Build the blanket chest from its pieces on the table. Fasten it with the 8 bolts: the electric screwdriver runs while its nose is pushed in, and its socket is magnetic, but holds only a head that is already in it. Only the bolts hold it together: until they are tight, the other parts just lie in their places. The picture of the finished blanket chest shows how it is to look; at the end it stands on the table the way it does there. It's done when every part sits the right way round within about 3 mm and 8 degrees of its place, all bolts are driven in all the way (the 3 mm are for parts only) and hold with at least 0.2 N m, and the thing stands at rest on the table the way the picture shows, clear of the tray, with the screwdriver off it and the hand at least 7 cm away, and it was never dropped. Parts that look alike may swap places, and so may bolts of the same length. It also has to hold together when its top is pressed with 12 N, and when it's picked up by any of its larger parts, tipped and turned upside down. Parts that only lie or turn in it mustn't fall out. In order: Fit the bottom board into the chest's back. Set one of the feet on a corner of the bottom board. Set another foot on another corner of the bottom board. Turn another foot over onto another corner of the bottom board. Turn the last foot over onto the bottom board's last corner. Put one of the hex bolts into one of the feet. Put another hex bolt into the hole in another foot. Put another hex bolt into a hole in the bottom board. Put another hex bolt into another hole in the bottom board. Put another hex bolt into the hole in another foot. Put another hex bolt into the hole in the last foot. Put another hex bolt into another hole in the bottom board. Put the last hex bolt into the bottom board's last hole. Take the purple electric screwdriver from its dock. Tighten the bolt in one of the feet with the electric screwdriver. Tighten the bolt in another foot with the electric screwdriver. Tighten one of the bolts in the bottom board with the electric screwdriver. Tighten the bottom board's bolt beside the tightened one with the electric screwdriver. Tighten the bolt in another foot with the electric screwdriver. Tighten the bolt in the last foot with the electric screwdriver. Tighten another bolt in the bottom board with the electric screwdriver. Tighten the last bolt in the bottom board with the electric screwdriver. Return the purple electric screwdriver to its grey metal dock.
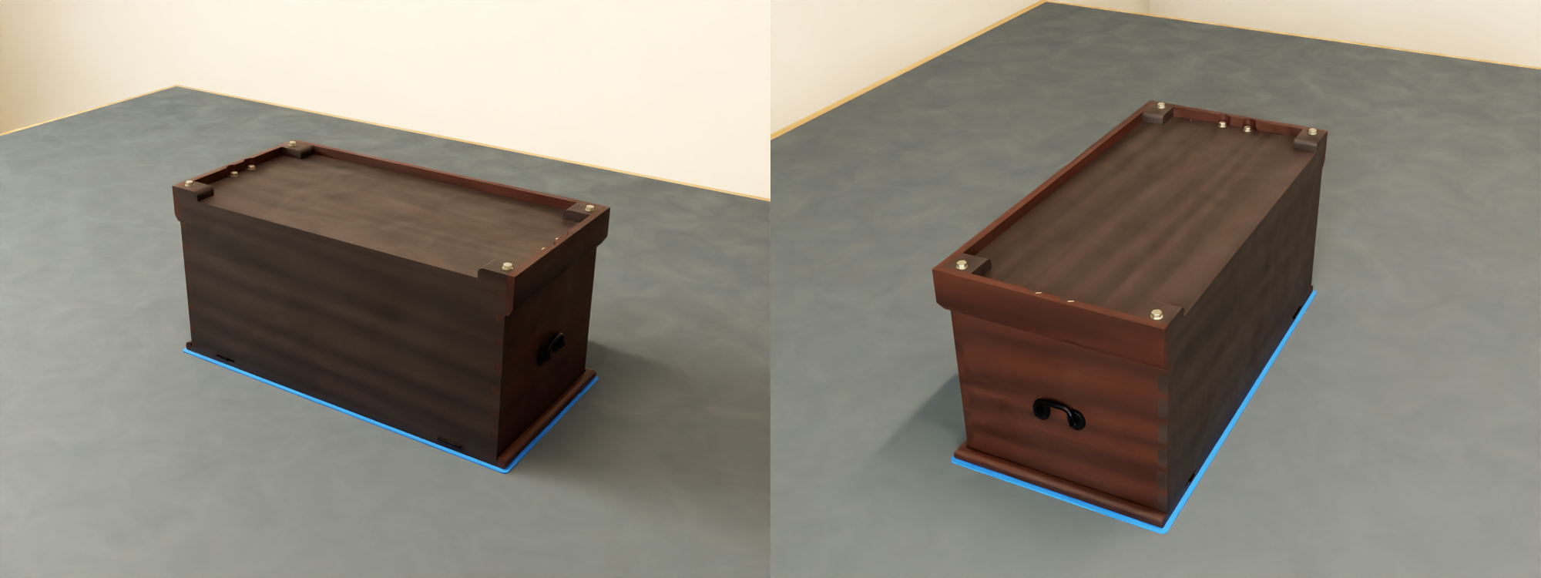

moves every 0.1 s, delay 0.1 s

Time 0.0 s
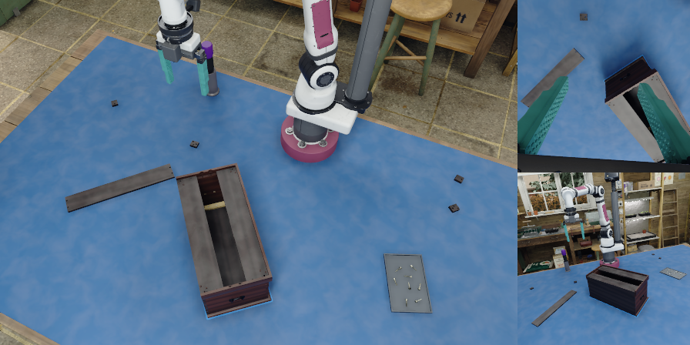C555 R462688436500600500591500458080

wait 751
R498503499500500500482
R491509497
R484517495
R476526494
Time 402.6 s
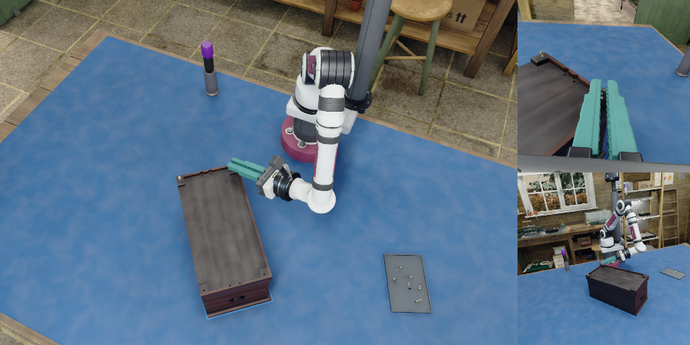C555 R485728412420526555557500582006

R500501500500500500507
hold
hold
hold
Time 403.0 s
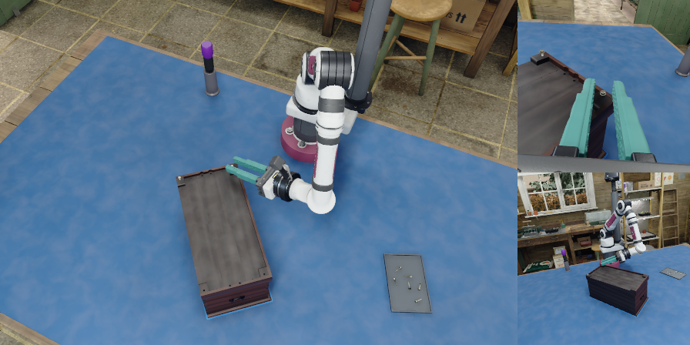C555 R485729412420526555557500582013

hold
hold
hold
hold
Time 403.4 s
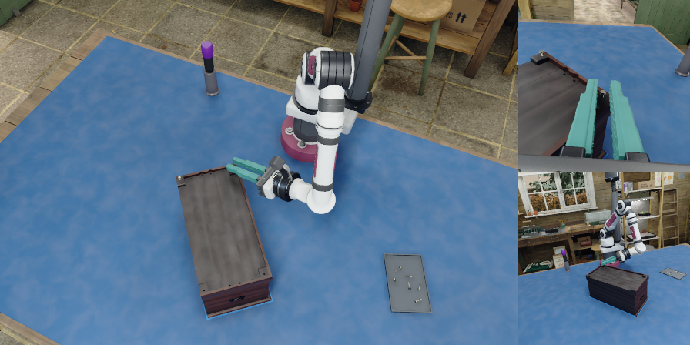C555 R485729412420526555557500582013

hold
hold
hold
hold
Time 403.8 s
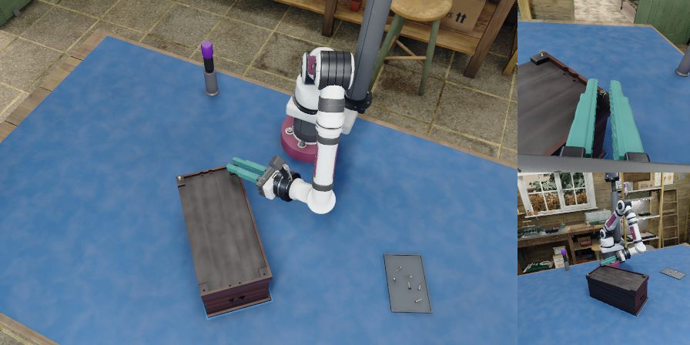C555 R485729412420526555557500582013

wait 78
R500496499
R501488498
R509485495
R525490488
R537497481
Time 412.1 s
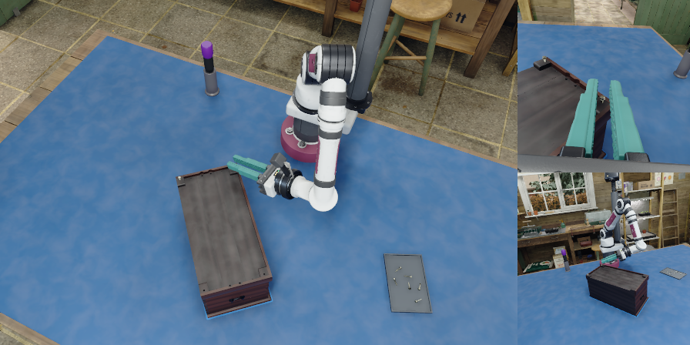C555 R487725411420526555557501582013

R544503477
R546507477500498499500
R545510477499493498500
R545512478499489497500
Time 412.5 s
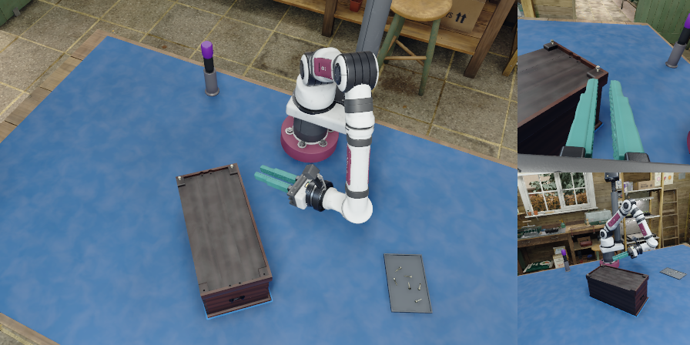C555 R507726401419527552554500584013

R546514478498485495500
R546515479498483494500
R545516479499483494500
R545516478499483494500
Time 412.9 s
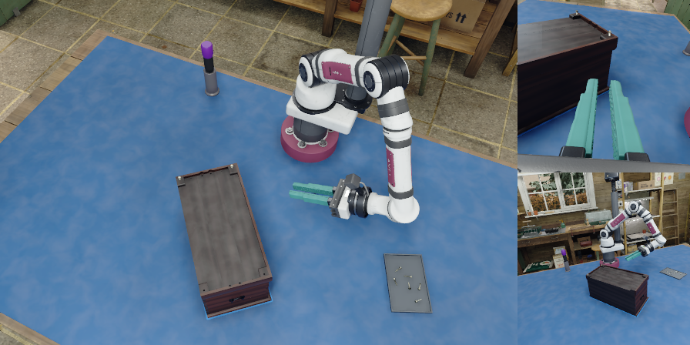C555 R527731392411533532534499594013

R545516477499482494500
R545517476499482494500
R546517476499482493500
R545517477500481493500
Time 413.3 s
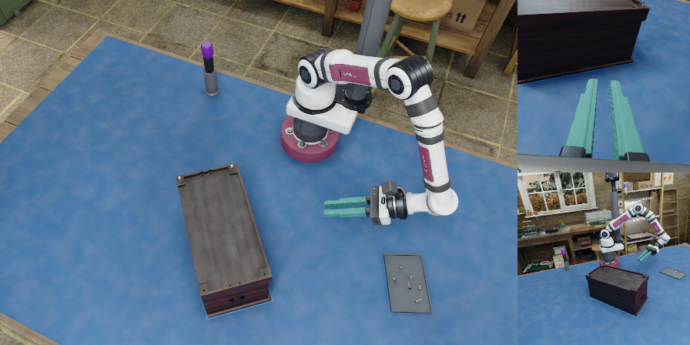C555 R547738382409540508508499600013

R544518478500480494500
R544519478500480494500
R545520478500480494500
R544521477500479494500
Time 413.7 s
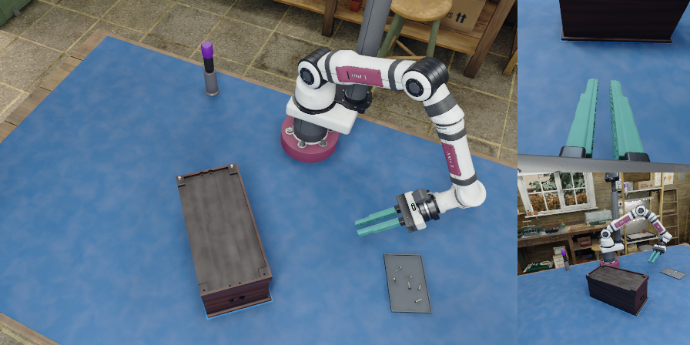C555 R566745373413547483480499598013

R542522478501479494500
R538522480501481494500
R533521482501483495500
R526520486501487496500
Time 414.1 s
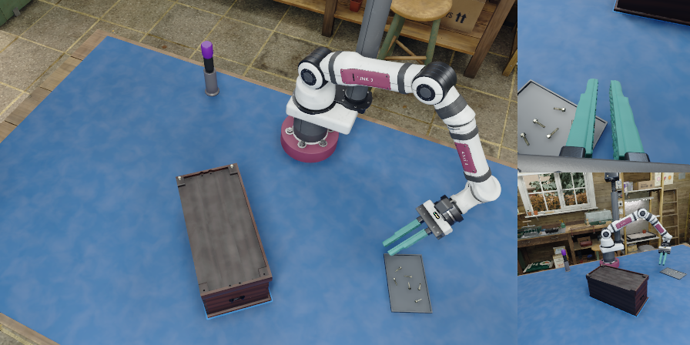C555 R583754364425553461454500589013

R518520490500492497500
R511519494
R505515498
R502511500
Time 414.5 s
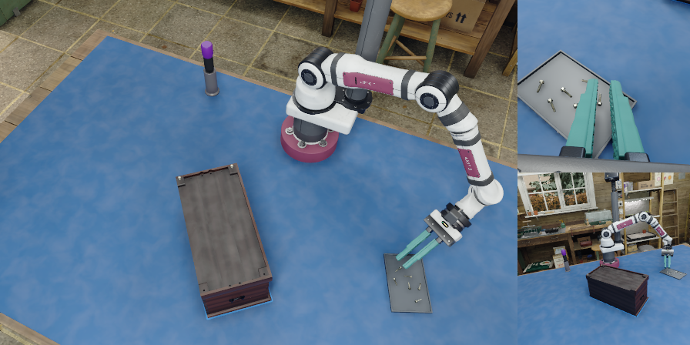C555 R589762360430555455446501584013

hold
hold
hold
hold
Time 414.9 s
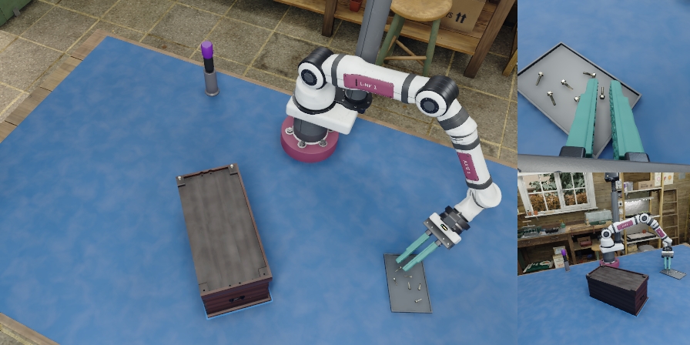C555 R590764360430555454446501584013

hold
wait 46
R500502500
R500505500
R500507500
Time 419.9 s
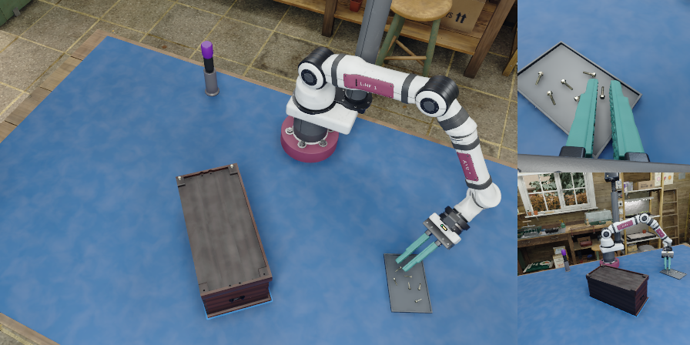C555 R590765360430555454446501584013

R500507499
R500506499
R500504500
R501503500
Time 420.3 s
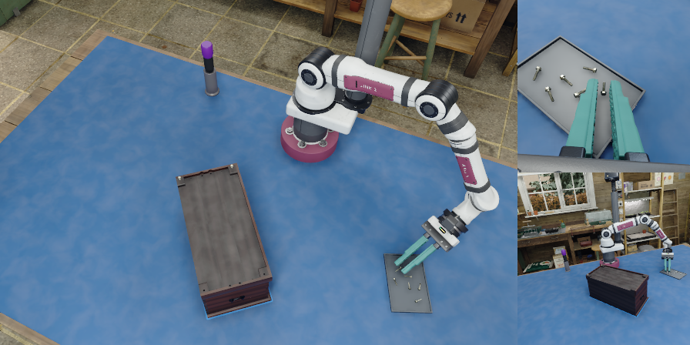C555 R590767360430555454446501584013

hold
R500501501
hold
R500501500500500500487
